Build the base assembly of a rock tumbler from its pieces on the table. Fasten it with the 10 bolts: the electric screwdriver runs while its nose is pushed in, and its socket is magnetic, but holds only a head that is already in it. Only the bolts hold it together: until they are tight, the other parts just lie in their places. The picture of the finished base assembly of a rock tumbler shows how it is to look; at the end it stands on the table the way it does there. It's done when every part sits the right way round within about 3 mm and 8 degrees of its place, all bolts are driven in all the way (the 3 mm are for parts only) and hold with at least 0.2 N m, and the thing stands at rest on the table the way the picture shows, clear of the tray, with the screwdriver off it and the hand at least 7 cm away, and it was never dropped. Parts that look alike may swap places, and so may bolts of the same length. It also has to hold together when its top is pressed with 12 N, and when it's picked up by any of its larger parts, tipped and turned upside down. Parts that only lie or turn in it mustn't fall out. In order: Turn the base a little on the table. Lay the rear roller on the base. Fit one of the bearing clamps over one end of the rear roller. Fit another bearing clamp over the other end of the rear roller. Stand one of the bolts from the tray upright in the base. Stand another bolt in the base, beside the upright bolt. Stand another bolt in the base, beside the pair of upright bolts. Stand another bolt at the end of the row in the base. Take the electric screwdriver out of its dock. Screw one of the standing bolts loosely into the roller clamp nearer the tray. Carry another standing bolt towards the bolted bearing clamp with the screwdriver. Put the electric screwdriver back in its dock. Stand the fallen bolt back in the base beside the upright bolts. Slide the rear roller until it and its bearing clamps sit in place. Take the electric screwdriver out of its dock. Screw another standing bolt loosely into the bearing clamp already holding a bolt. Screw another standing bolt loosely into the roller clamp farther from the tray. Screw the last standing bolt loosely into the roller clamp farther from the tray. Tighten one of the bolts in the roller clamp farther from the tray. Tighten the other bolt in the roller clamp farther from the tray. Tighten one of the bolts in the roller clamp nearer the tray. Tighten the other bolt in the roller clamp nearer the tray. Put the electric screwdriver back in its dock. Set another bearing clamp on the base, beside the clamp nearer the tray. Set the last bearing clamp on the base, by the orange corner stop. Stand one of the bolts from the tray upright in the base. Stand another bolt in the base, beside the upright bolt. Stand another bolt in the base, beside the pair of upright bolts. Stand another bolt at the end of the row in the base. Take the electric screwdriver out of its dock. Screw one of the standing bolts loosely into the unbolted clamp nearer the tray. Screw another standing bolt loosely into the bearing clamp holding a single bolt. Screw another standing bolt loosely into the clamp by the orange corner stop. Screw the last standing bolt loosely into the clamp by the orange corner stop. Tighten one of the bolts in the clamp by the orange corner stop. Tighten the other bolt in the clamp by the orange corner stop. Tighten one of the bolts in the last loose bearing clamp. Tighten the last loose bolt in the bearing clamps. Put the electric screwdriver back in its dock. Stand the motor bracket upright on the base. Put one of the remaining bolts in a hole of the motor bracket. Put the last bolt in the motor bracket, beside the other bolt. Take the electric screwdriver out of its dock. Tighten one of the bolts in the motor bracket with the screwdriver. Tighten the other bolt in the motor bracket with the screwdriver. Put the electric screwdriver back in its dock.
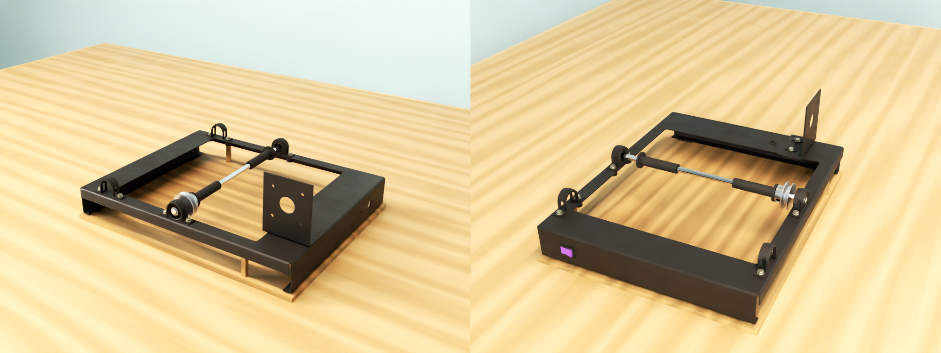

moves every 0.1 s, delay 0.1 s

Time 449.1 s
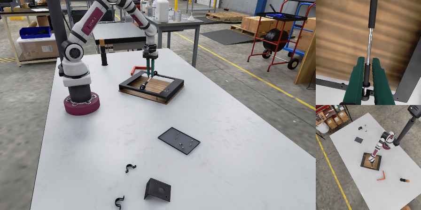C532 R489627539500600499405500532013

R500509500
R500506500
hold
hold
R500500500500501500500
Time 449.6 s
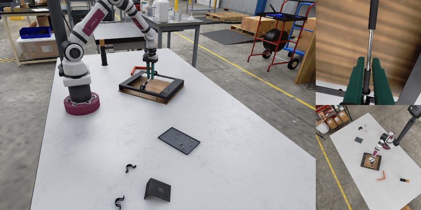C532 R489632539500600499405500532013

hold
hold
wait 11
R500501501500500500496
hold
R500500500500500500496
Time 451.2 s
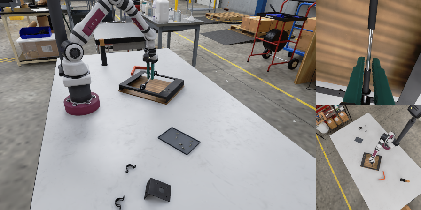C532 R489632540500600499406500533011

R500500500500500500497
hold
hold
hold
hold
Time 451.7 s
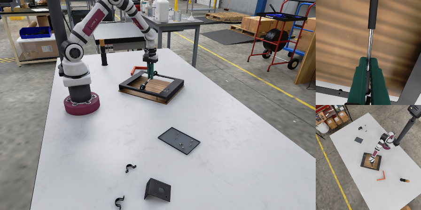C532 R489632539500600499405500533006

hold
hold
hold
hold
hold
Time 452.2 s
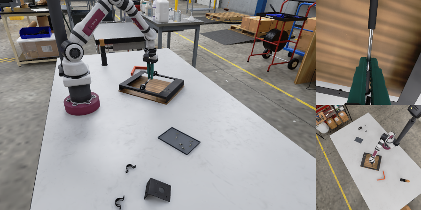C532 R489632539500600499405500533006

hold
hold
hold
hold
hold
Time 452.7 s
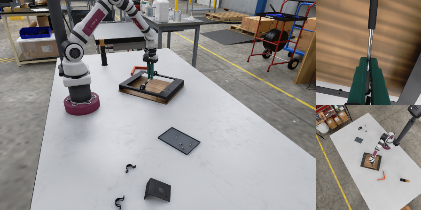C532 R489632539500600499405500533006

hold
hold
hold
hold
hold
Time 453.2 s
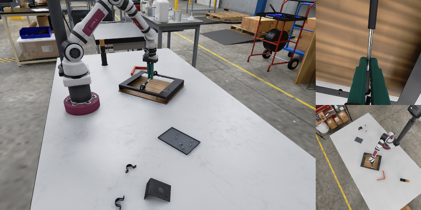C532 R489632540500600499405500532006

hold
hold
hold
hold
hold
